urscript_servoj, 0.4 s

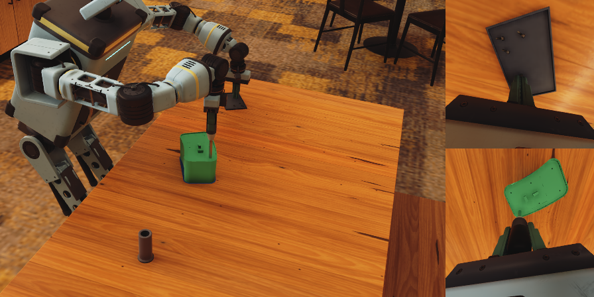R joints 115 18 -86 88 -89 94 -123, 517 -46 990, 1 0 -100, -23 97 0, 34. L joints 64 77 -61 83 82 -69 99, 421 577 775, 0 0 -100, -100 -7 0, 2. Torso joints 431. Base. Camera 998 -1535 1923, -24 80 -55, 95 32 6
servoj([2.0077, 0.3094, -1.5013, 1.5283, -1.5580, 1.6474, -2.1539]) # right
rq_move(177) # right
servoj([1.1158, 1.3373, -1.0595, 1.4425, 1.4303, -1.2063, 1.7192]) # left
rq_move(251) # left
set_torso([0.431])
set_base([0.000, 0.000, 0.0000])

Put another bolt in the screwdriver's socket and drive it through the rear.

servoj([2.0014, 0.3102, -1.5036, 1.5269, -1.5596, 1.6422, -2.1558]) # right
rq_move(255) # right
servoj([1.1683, 1.4017, -0.9991, 1.5233, 1.4934, -1.3204, 1.7192]) # left
rq_move(255) # left
